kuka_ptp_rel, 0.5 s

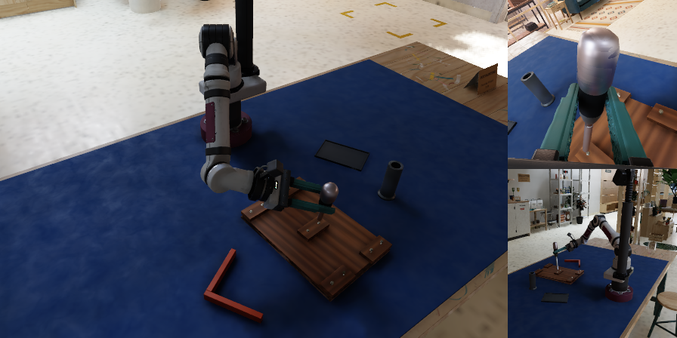R joints 31 58 80 53 90 43, 537 -56 161, 52 80 -31, 67 -61 -42, 29. Camera 923 -510 741, -63 42 -65, 55 83 1

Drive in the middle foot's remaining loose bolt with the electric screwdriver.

PTP_REL {A1 1.22, A2 -10.84, A3 15.38, A4 6.16, A5 -6.37, A6 -19.49}
GRIP(0.0)
